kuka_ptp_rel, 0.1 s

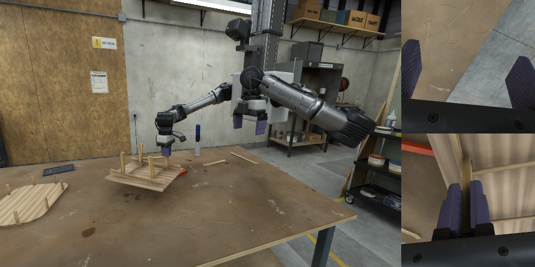R joints 64 21 -70 84 65 -97 110, 567 -84 179, -1 0 -100, 80 60 -1, 9. L joints 65 57 -47 124 91 -115 62, 415 291 370, -1 0 -100, 0 100 0, 94. Torso joints 379. Base. Camera 941 737 519, -56 -79 -25, -82 57 3

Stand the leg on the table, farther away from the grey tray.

R: PTP_REL {A1 -0.28, A2 -1.37, A3 -0.37, A4 1.67, A5 -0.17, A6 -0.62, A7 0.79}
R: GRIP(1.2)
